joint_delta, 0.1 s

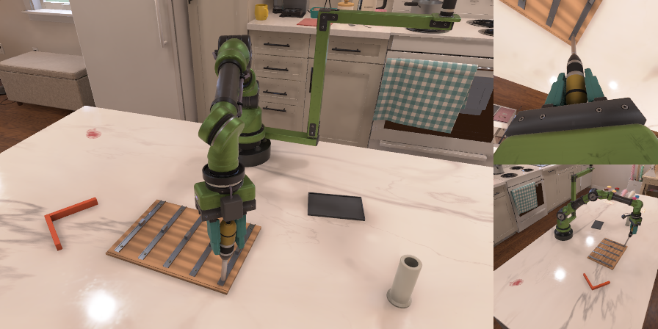R joints -14 46 3 55 -26 86 -49, 554 159 160, 10 4 -99, -64 77 -3, 35. Camera 988 351 632, -79 -28 -54, -33 95 -1

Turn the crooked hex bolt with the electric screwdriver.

R544412530651576351528465
